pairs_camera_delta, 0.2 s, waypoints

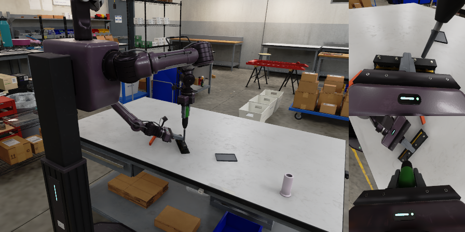R 63 -6 1434, -3 93 38, 55 -30 78, 34. L 46 136 1534, 91 29 30, 19 35 -92, 0. Base. Camera 719, 2 -94 -35

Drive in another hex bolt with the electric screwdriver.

R: position x=-1 y=-4 z=+12 rotation rx=+0.8 ry=-0.1 rz=+0.4 grip=-16 | L: position x=-3 y=+8 z=+4 rotation rx=-0.1 ry=-0.5 rz=+1.3 | base forward=+0 left=+0 turn_left=+0.0
